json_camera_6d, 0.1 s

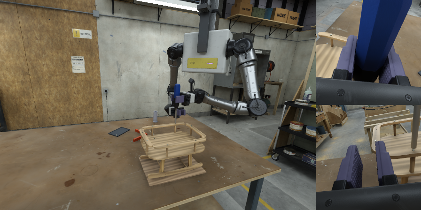R 155 49 965, 35 8 -93, -94 6 -34, 22. L 99 -36 839, -87 12 -48, -49 -23 84, 32. Base. Camera 519, 3 -97 -25
{"right": {"position": [0.155, 0.049, 0.965], "rotation": [-0.028, -0.995, -0.094, -0.938, 0.059, -0.343], "gripper": 0.022}, "left": {"position": [0.099, -0.036, 0.839], "rotation": [0.015, -0.965, -0.261, -0.493, -0.234, 0.838], "gripper": 0.032}, "base": [0.000, 0.000, 0.000]}

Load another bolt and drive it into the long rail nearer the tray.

{"right": {"position": [0.155, 0.049, 0.965], "rotation": [-0.028, -0.995, -0.094, -0.938, 0.058, -0.343], "gripper": 0.022}, "left": {"position": [0.098, -0.036, 0.840], "rotation": [0.015, -0.965, -0.261, -0.492, -0.234, 0.838], "gripper": 0.020}, "base": [0.000, 0.000, 0.000]}
